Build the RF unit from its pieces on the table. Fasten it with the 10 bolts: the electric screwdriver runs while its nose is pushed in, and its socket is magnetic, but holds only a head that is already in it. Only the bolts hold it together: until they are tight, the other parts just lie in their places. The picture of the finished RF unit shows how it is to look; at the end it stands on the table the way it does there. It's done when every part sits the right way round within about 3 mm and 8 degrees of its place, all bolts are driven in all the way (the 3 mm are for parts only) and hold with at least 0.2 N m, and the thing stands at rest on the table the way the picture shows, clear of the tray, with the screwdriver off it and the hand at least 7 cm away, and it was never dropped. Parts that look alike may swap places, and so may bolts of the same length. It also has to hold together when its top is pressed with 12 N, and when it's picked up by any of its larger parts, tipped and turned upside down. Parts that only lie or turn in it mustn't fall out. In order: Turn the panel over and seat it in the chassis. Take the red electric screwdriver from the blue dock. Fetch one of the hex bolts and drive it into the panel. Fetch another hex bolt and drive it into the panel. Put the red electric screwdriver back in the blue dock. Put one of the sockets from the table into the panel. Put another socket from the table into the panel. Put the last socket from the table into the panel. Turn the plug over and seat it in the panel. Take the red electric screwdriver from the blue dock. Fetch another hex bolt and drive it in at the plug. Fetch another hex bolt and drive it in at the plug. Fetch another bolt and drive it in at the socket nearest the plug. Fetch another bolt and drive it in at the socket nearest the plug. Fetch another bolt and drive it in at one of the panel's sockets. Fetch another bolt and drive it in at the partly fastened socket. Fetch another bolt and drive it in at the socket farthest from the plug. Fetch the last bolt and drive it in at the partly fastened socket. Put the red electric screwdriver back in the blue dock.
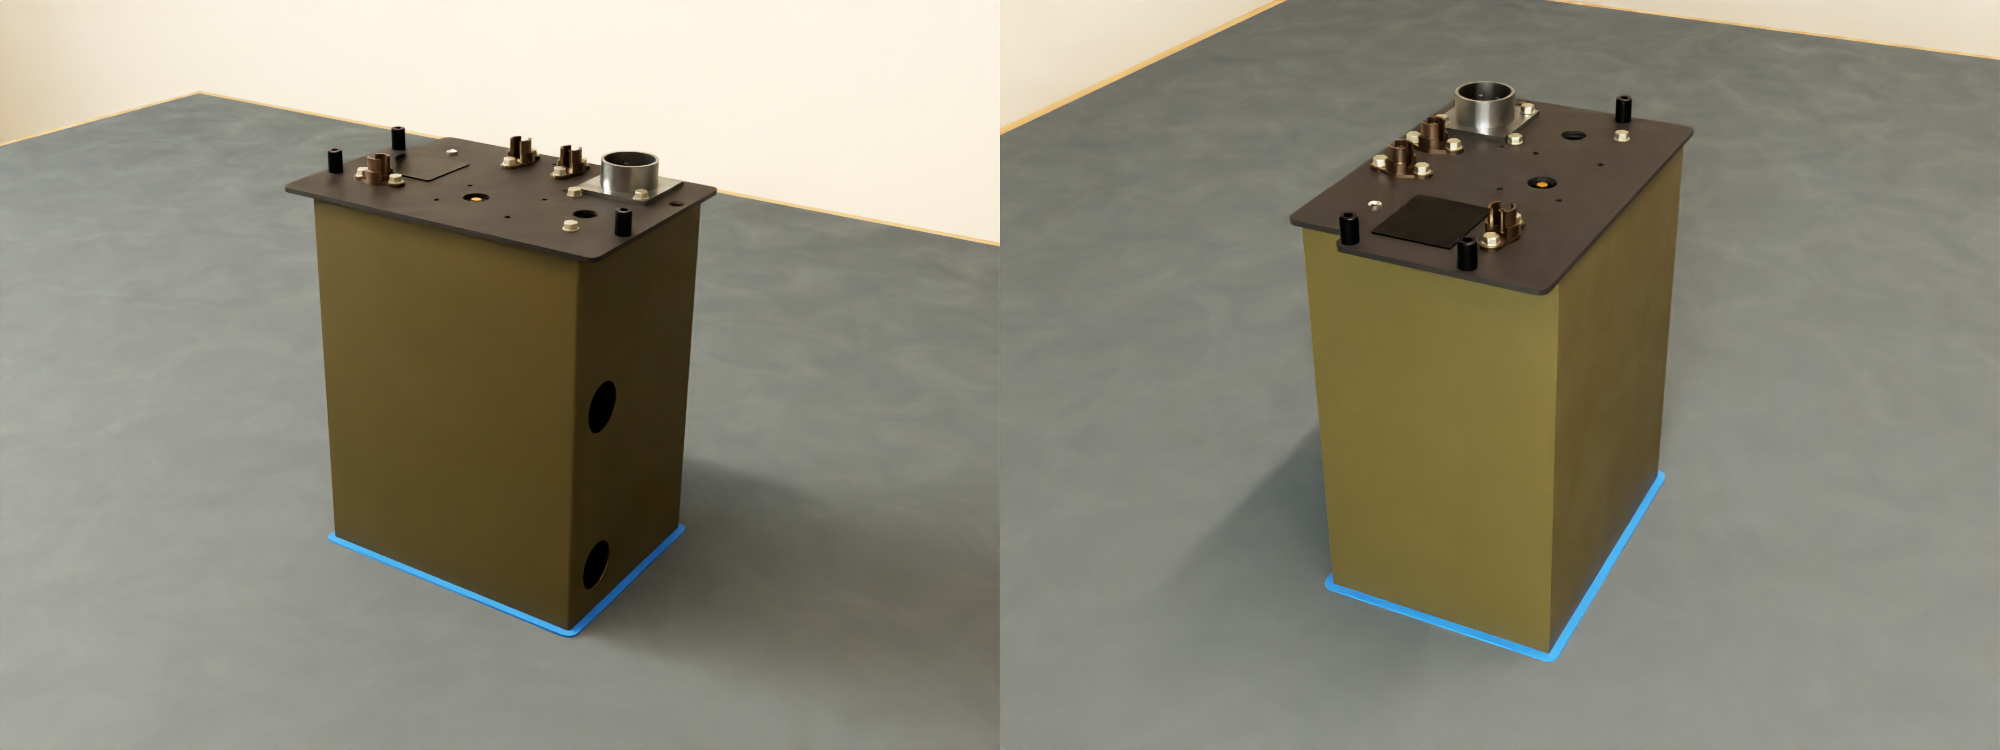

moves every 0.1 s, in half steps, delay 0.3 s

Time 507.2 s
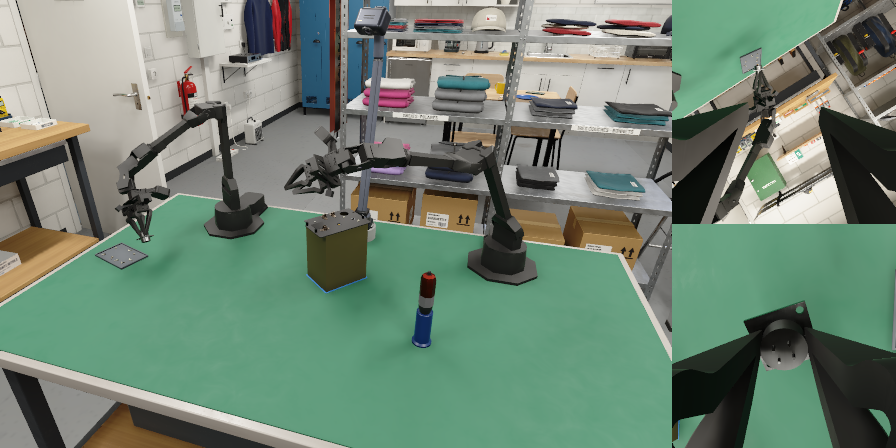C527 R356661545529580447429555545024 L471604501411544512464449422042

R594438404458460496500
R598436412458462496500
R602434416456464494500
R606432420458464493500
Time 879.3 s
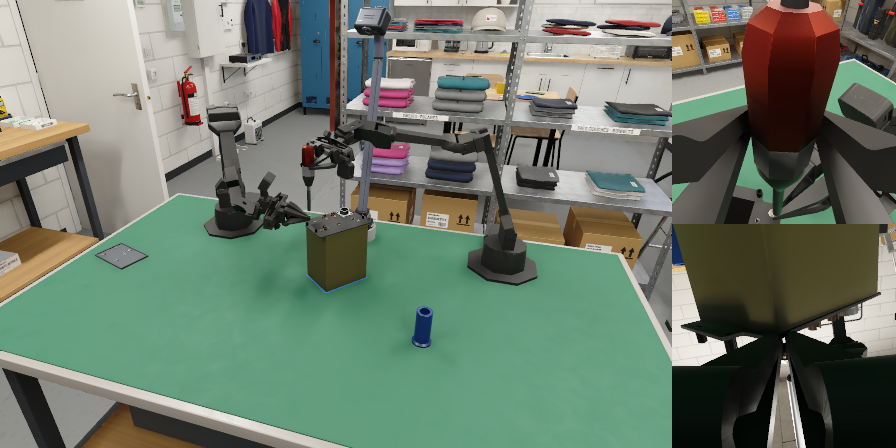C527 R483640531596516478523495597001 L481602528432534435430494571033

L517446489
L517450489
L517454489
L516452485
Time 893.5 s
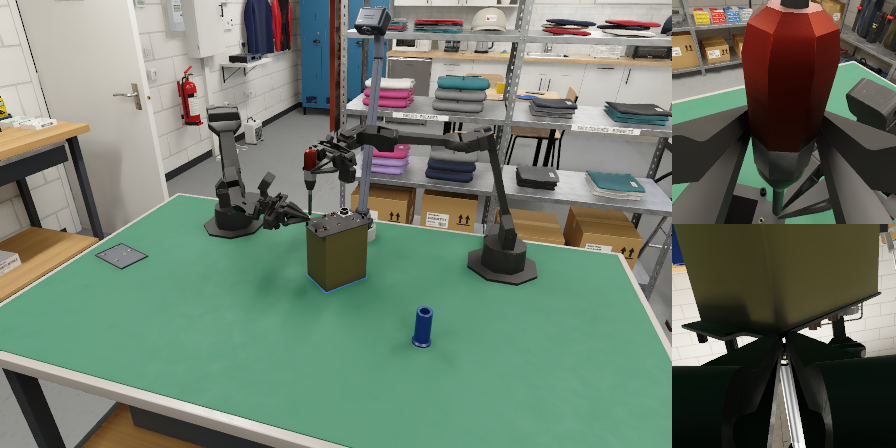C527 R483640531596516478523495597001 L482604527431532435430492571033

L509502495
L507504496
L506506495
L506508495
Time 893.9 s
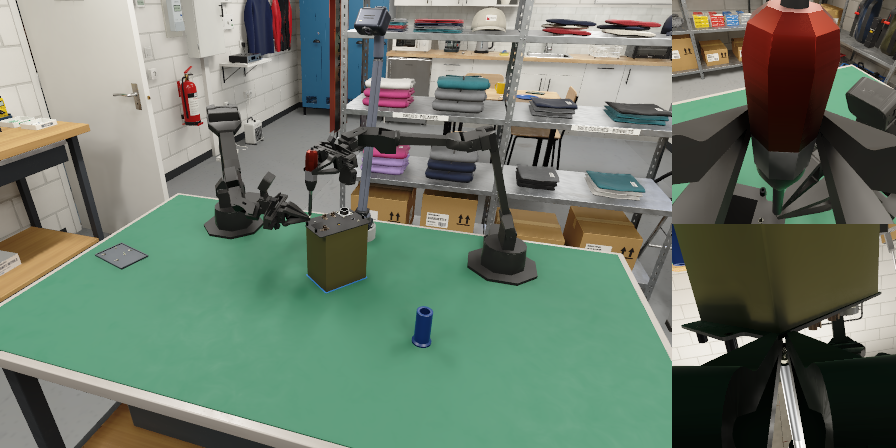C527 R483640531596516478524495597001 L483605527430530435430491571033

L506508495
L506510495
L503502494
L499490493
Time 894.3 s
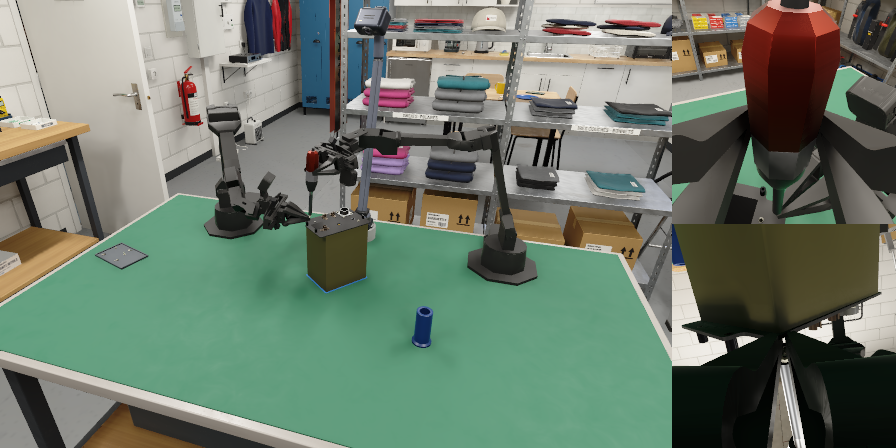C527 R483640531596516478524495597001 L483605527429529435431491571033

L496478493
L494474497
L496474498
hold
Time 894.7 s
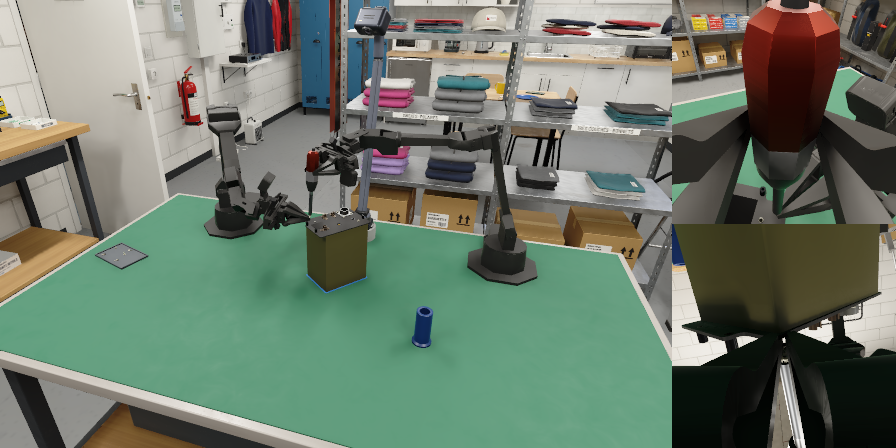C527 R483640531596516478524495597001 L483605527429528435431491572033

hold
hold
L500474500
hold
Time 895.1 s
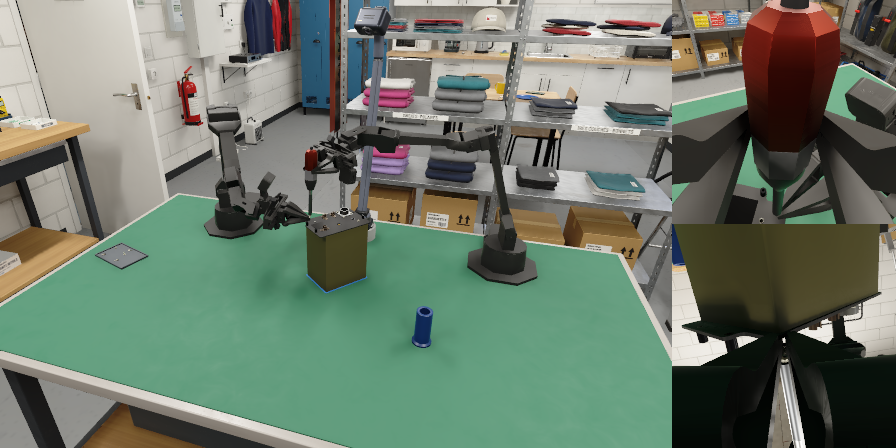C527 R483640531596516478524495597001 L483604527430531435430492571033

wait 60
L500466497
L500450492
L500438489
L502430490
L505428490
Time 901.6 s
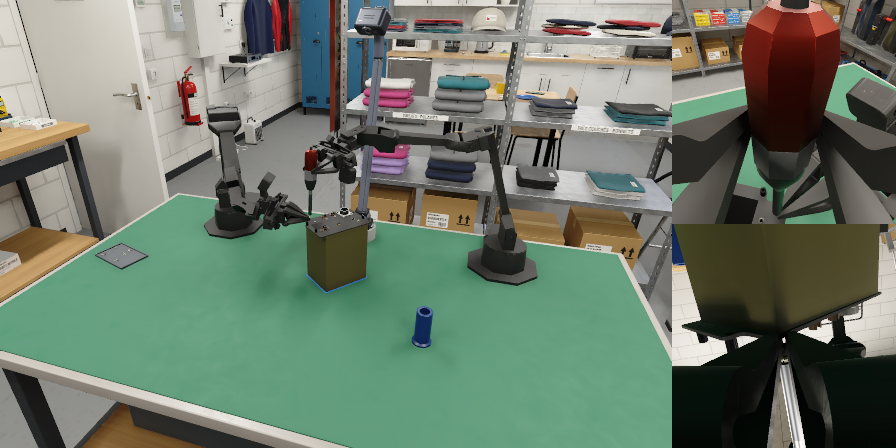C527 R483640531596516478524495597001 L482604527431531435430492571033

L505434490
L505436493
L506436492
L506440492
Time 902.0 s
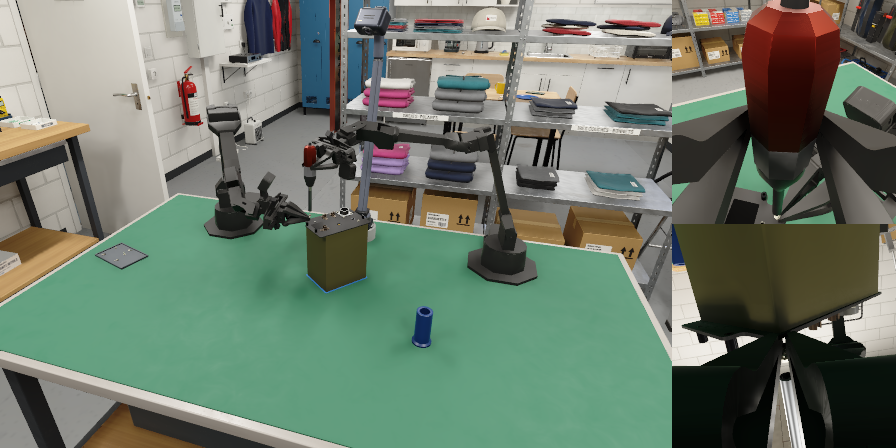C527 R483640531596516478524495597001 L482601526431532435430493571033

L506446492
hold
hold
hold
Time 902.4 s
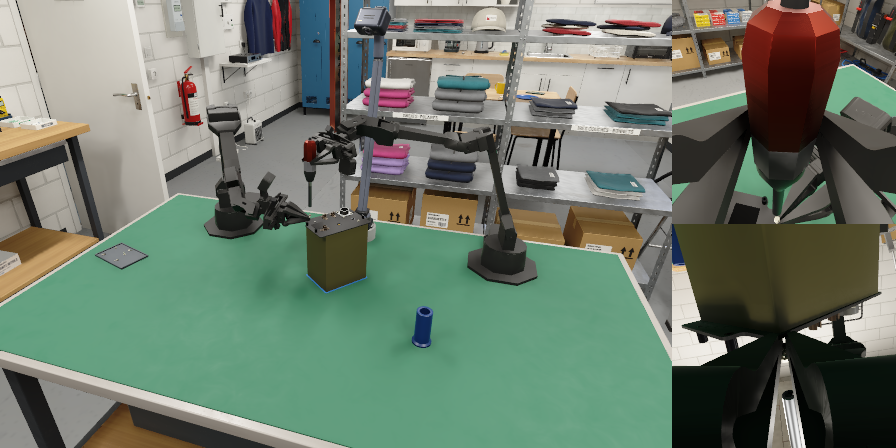C527 R483640531596516478524495597001 L482598526431532435430493571033

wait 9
R486478499
R470460503496500498500
R440456506489498502500
R412460508476494509500
R388482503464488523500
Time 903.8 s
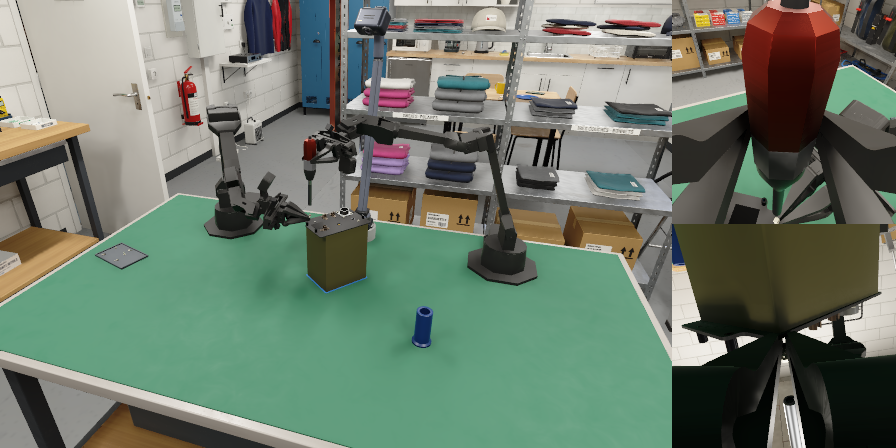C527 R482640531596516478523495597001 L482597526431532435430493571033

R376506495452482536500
R370526492452478545500
R370534492454478548500
R370540495463480548500
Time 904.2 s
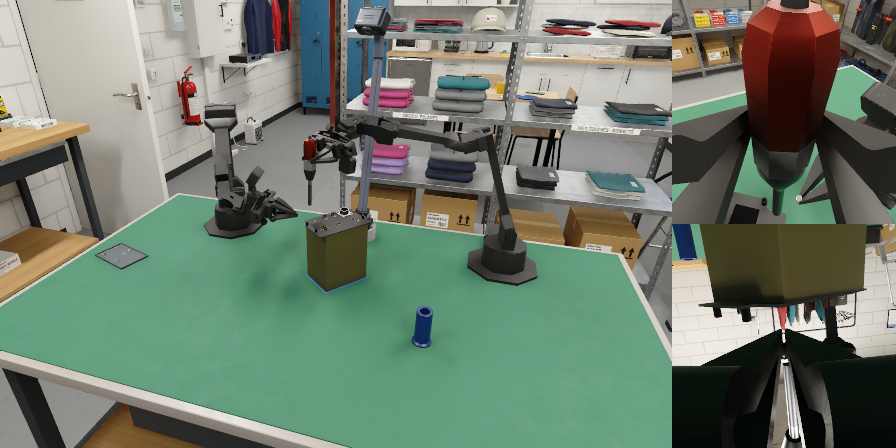C527 R471637532596519479520503598001 L482597526431532435430493571033

R369542497470482547500
R366542499474484546500
R364540501480484543500
R361540503483486543500
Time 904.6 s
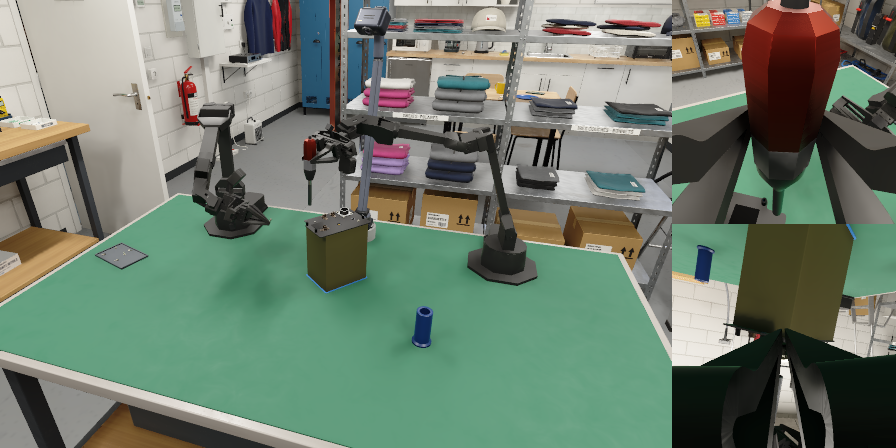C527 R451644532591539484505528596001 L482597526431532435430492571033

R360536505487488542500
R358536506489490541500
R360536508491492541500
R358536509493492539500
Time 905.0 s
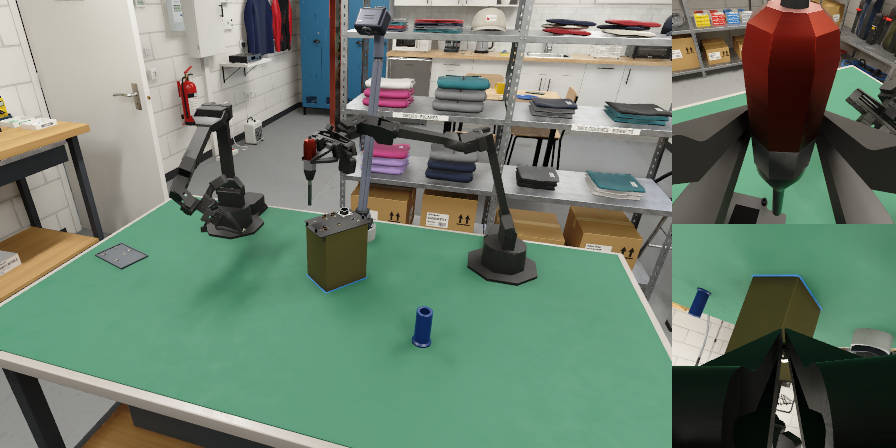C527 R430652532580558486489538592001 L482597526431532435430492571033

R358534512494492541500
R357532513494494541500
R355530514496494539500
R355526517496496539500
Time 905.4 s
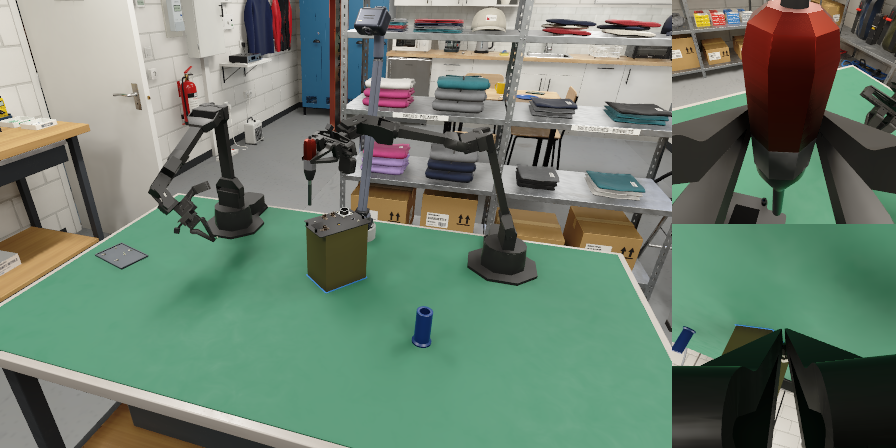C527 R409660535567573488476537590001 L482597526431532435430492571033

R355524520497494538500
R355522523497494538500
R356522524499494540500
R355522529500494538500
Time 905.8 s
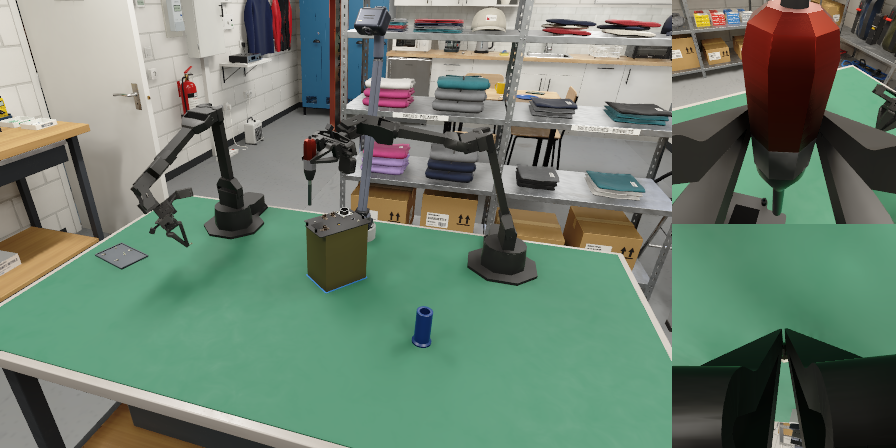C527 R387666538551585489465532588001 L482597526431532435430492571033

R353520530500492538500
R353518533500492538500
R353516536501490540500
R356514536501490540500
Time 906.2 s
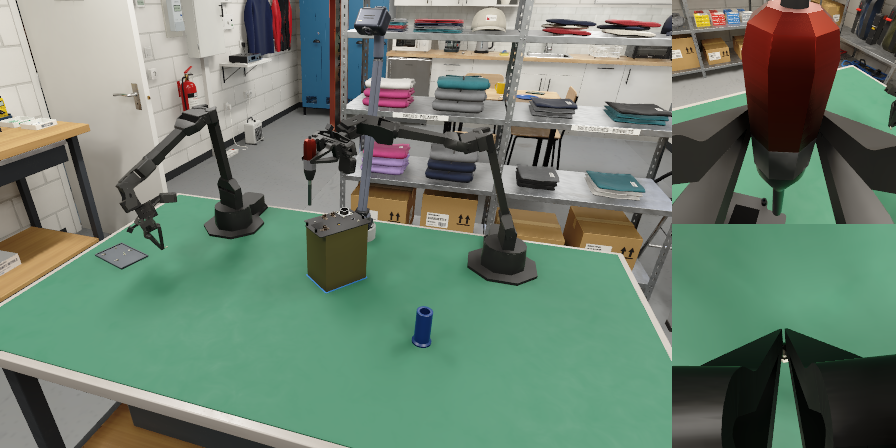C527 R366671543534594491457524587001 L482597526431532435430492571033

R360510537503490538500
R370506536503490535500
R383504535502490531500
R408512531503492524500
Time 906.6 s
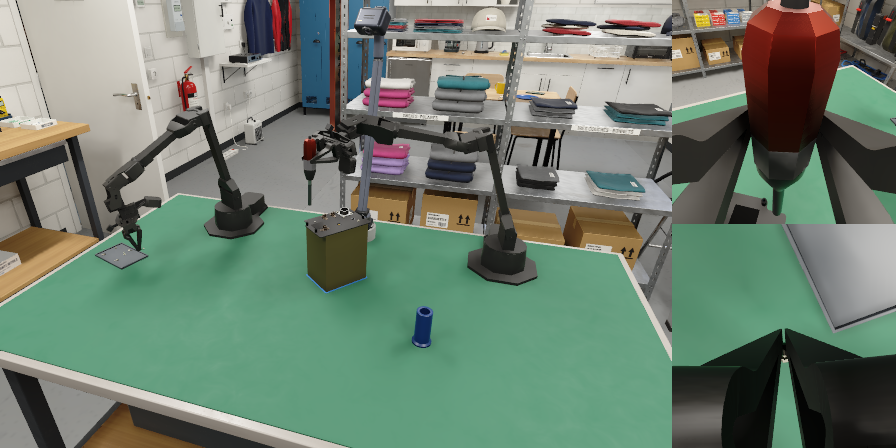C527 R345675549516599494448513585001 L482597526431532435430492571033

R435522524502494517500
R461526514
R477524505
R489520500
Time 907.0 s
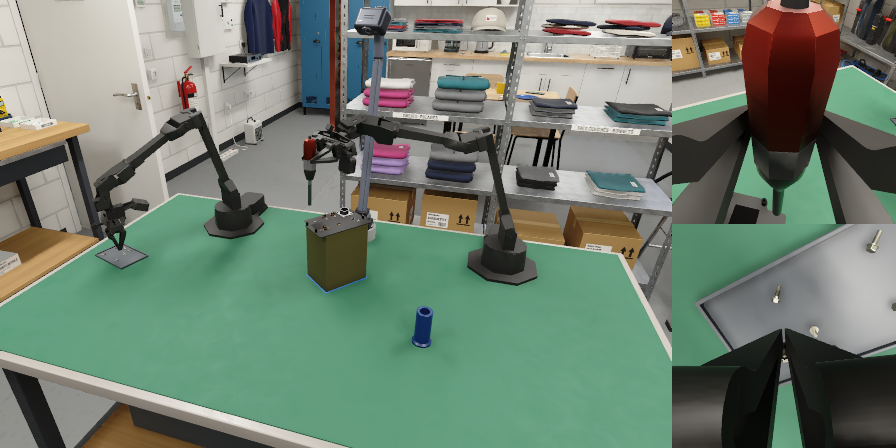C527 R328678555501600497443503582001 L482597526431532435430492571033

R494516500
R496510501
hold
hold
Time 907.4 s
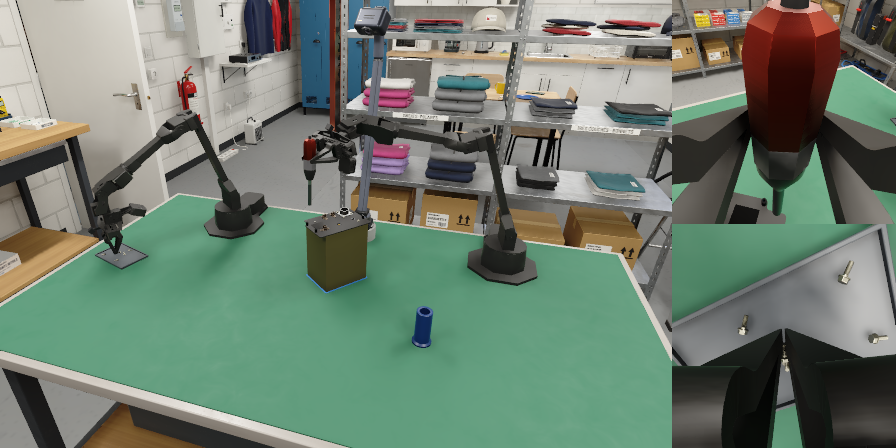C527 R324683557497600498442500581001 L482597526431532435430492571033

hold
hold
hold
hold
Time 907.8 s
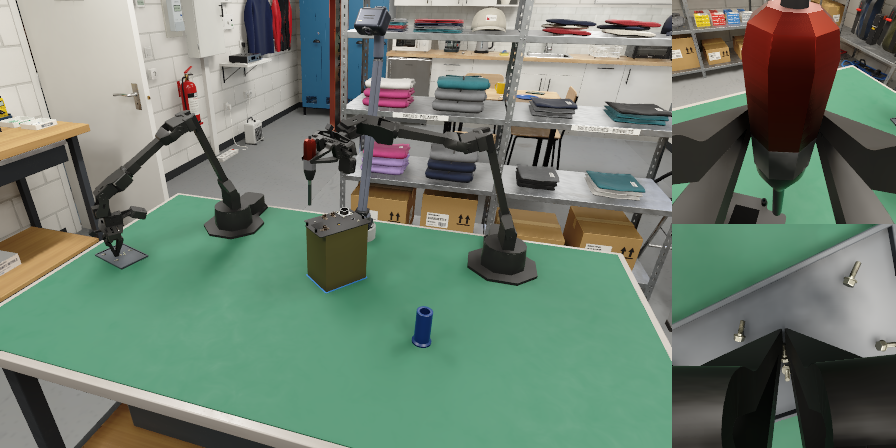C527 R324685557497600498441500581001 L482597526431532435430492571033

R494494500499500501514
R494494500499500501509
hold
hold
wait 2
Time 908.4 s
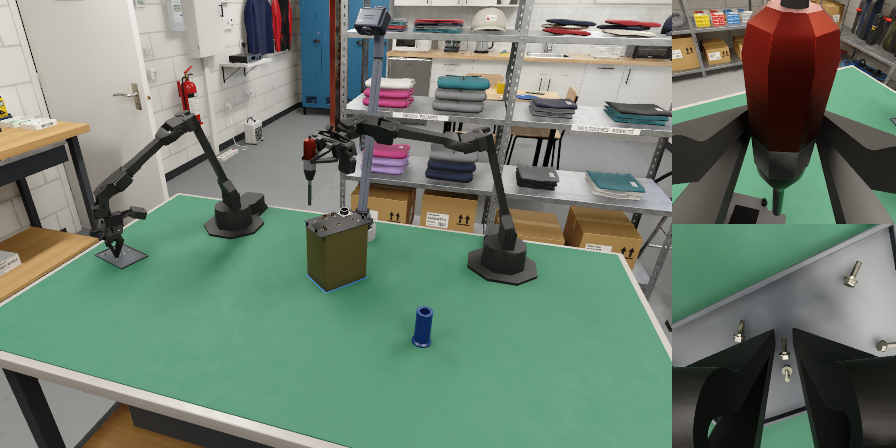C527 R324685557497600498441500581012 L482597526431532435430492571033

hold
hold
hold
hold
hold
hold
hold
hold
hold
hold
hold
hold
hold
hold
hold
hold
hold
hold
hold
hold
hold
R494492500500500503500
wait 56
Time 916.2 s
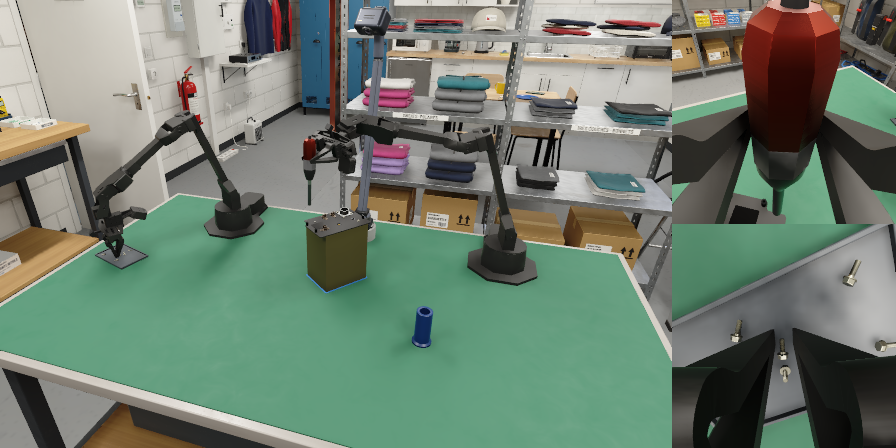C527 R324686557497600499441499581010 L482597526431532435430492571033

hold
hold
R493490495
R489486491497500503500
R486486488496500504500
R489492488496500504500
R493498493497500503500
R496500496
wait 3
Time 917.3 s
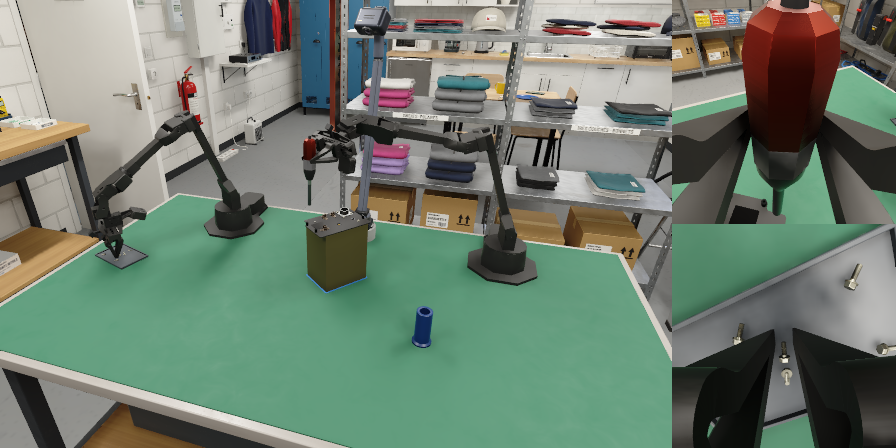C527 R323686557497600498441500581010 L482597526431532435430492571033

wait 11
R493490495
R490484493499498501489
R489482491
hold
hold
R490486493498500504500
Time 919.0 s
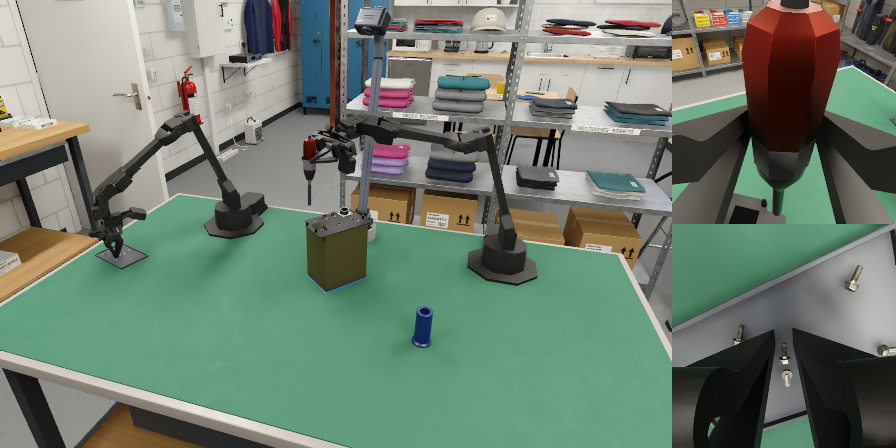C527 R323686557498600498441500581008 L482597526431532435430492571033

hold
hold
hold
hold
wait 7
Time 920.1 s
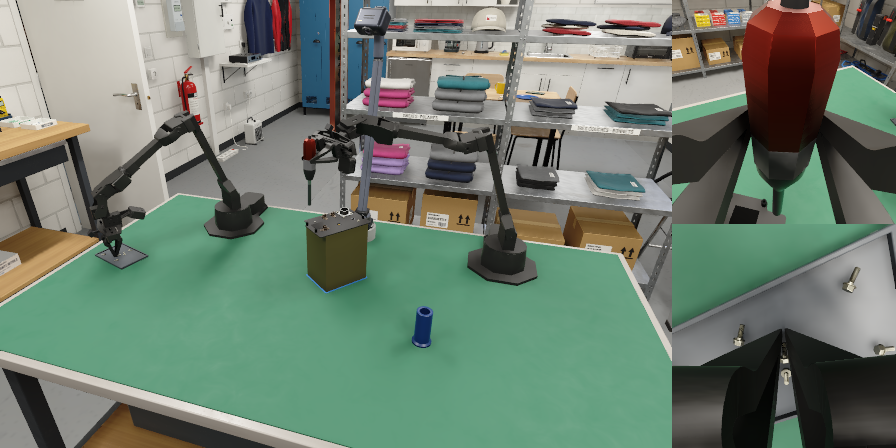C527 R323685556498600499441500581001 L482597526431532435430492571033

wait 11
R490484493
R489464491497500506500
R489438488
R514422479496502501500
R548416466493504495500
R582424451491506487500
R607436442489508483500
R622448444491508478500
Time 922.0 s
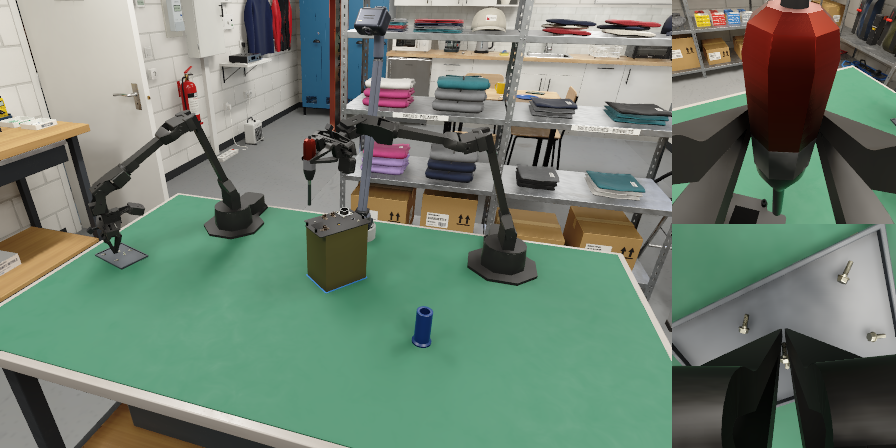C527 R324681556500600500442500581001 L482597526431532435430492571033

R629454448491508476500
R632456454492508474500
R635456457494508473500
R636456458495508474500
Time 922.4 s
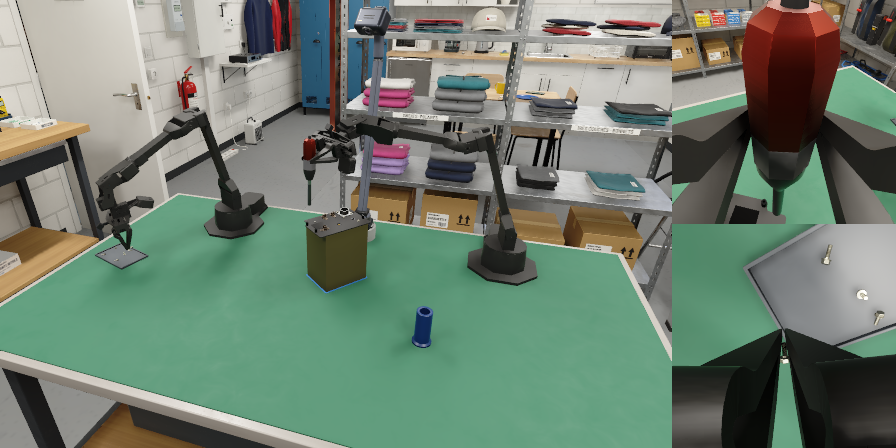C527 R341674549511599497446509584001 L482597526431532435430492571033

R639456458494508473500
R639456461494506473500
R639456464495506472500
R638454467495506472500
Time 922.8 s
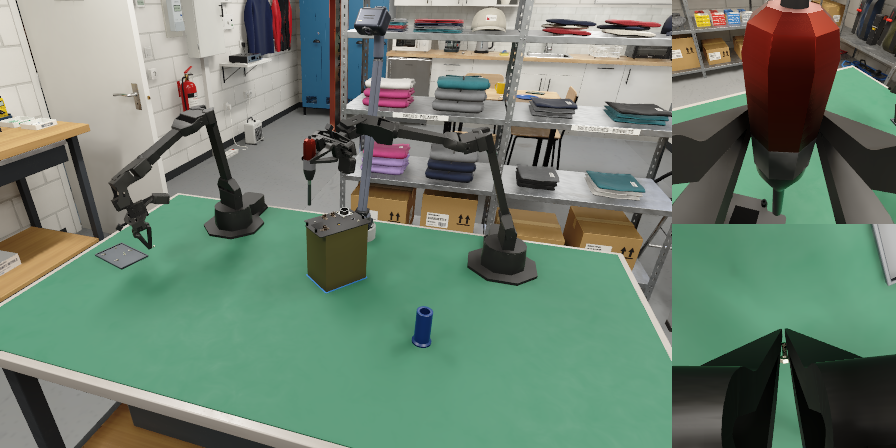C527 R361670542527596495453518586001 L482597526431532435430492571033

R640452468495506472500
R640450471495506472500
R640450474495508472500
R641450476497508470500
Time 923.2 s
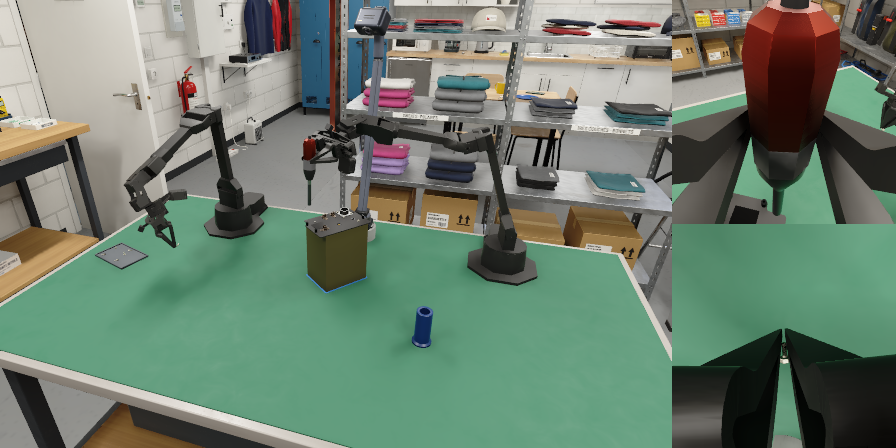C527 R383665537541591493460525588001 L482597526431532435430492571033

R641450478497510470500
R641446478498510469500
R638444481498510469500
R638442484498510466500
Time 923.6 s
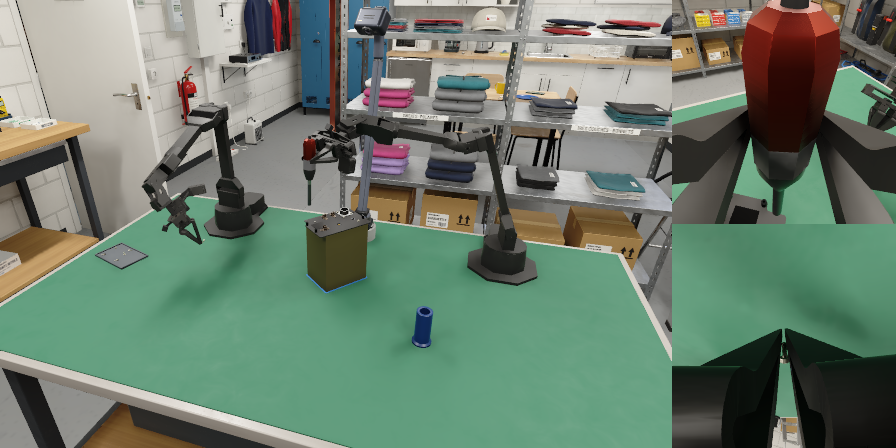C527 R404660533555583492468530590001 L482597526431532435430492571033

R636442488501512466500
R638440492504514463500
R639438494507516463500
R640436495508518462500
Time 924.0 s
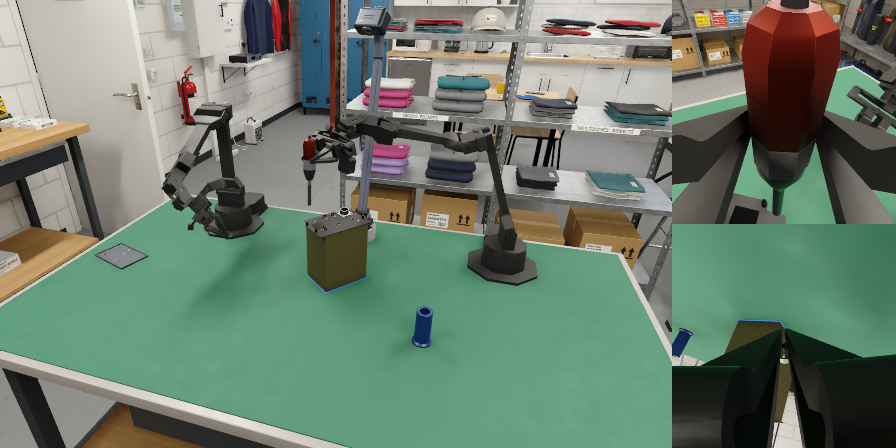C527 R426654531568573490479533592001 L482597526431532435430492571033

R639434497513520461500
R636432499517520460500
R633432502521522458500
R626438503524524458500
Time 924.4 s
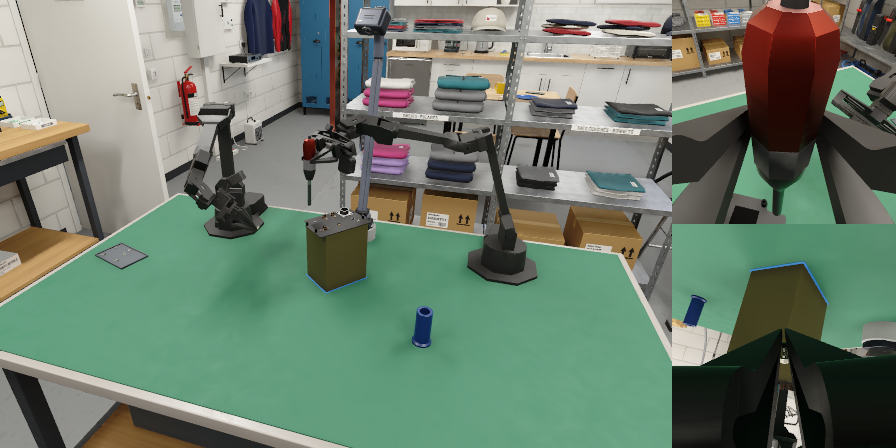C527 R447647530580559488493529595001 L482597526431532435430492571033

R617448503528526463500 L507458496
R603458502530524467500 L505454506498500507500
R589466502529522470500 L504450519500502503500
R565486502522516477500 L496452525498504504500
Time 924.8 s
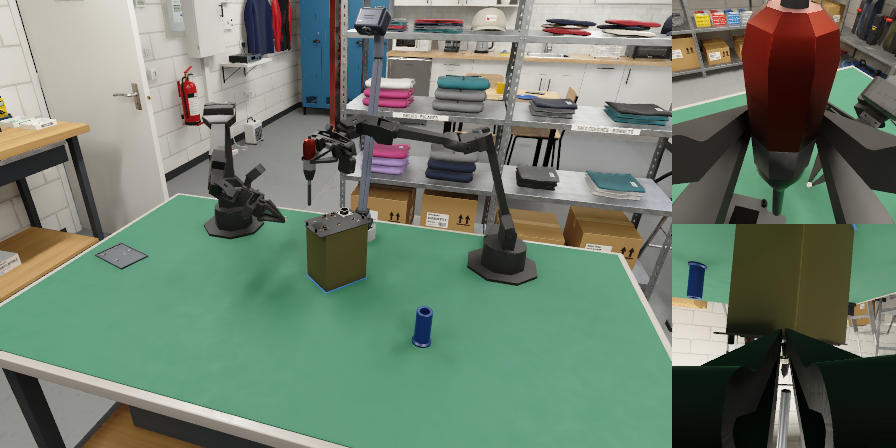C527 R468640530589544484510515598001 L482597526431532435430492571033

R542506502 L488456531
R523516501506506492500 L492458518497504511500
R510518499 L507456499498500513500
R506510500 L516456485499498514500
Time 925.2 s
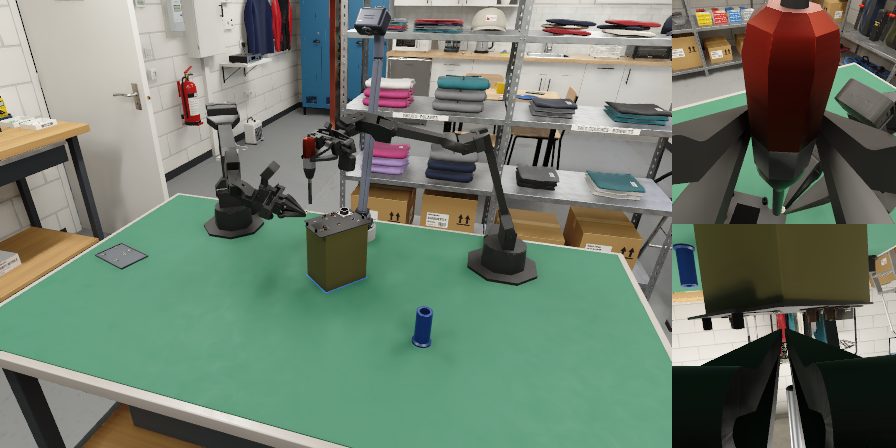C527 R481637530592533481521498598001 L481596528432534435430494571033

L519464482
L521464481
L523458481498498513500
L522450482
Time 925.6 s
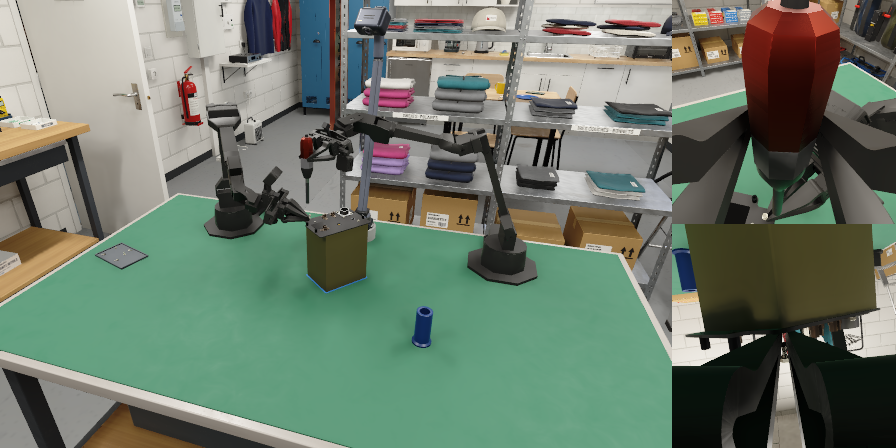C527 R482640530592532479523496597001 L480597529431534436430493572033

hold
hold
hold
hold
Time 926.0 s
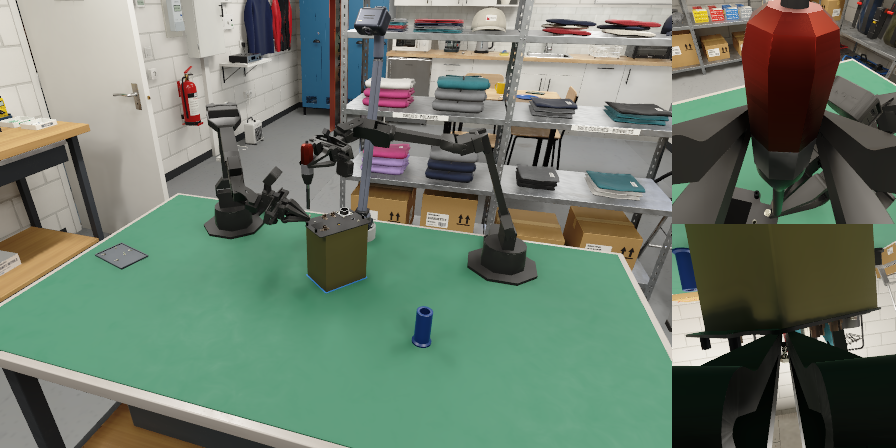C527 R482640530593532479524496597001 L480601528431534436430494571033

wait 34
L520438487
L520442484
L522444482
L523446481
L523446481498498513500
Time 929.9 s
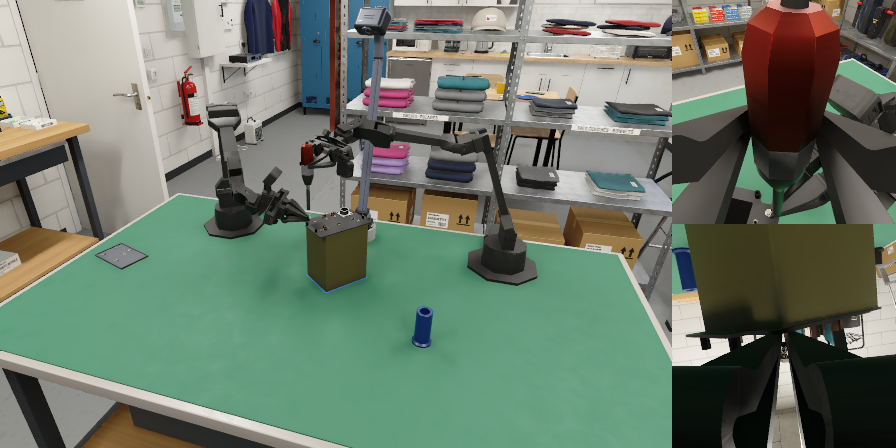C527 R482640530593531479524495597001 L480601528431534436430494571033

L523448481
L520448484
L519448488
L517446489
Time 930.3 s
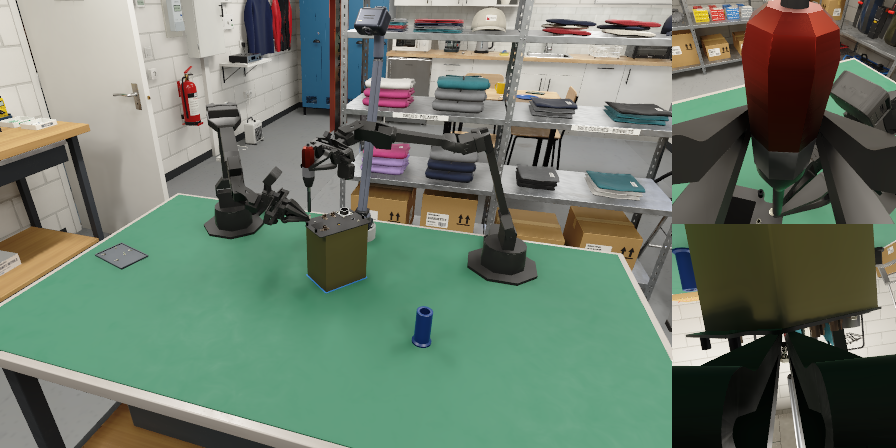C527 R482640530593531479524495597001 L481602527432534435430494571033

L517446492
L519448491
L519452491
L517454489
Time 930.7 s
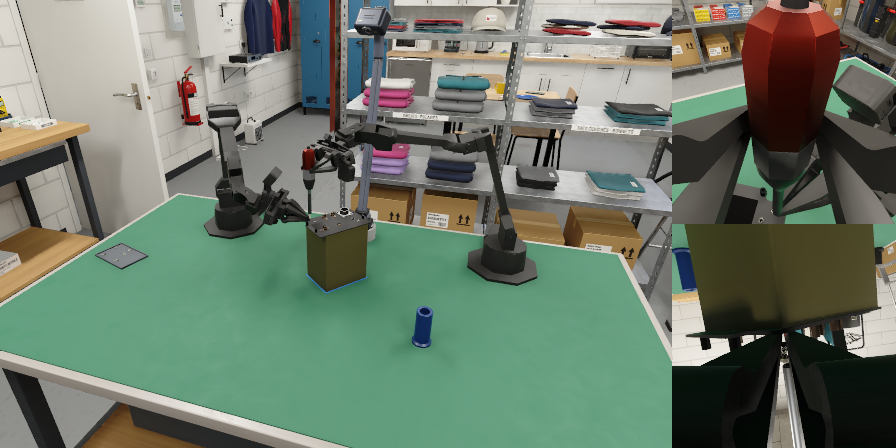C527 R482640530593531479524495597001 L481604527432534435430494571033

L515452486
L512450483
L512448481
L513450485
